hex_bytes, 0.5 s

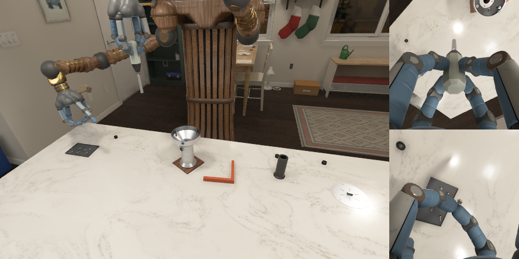R -589 503 899, 29 94 -18, -54 0 -84, 0, tips 0 -7 162, 131 0 169, 0 9 162, -131 0 169. L -238 146 821, 0 100 0, 98 0 -19, 27, tips 0 23 177, 23 0 177, 0 -24 178, -24 0 178. Base. Camera 1434, -2 53 85, 100 5 0

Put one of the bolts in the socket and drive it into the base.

BCF68C701820C6E7E8FFF800800800800800800800800800800800800800800800800800800EFA800800800800800800800800800800800800800800800
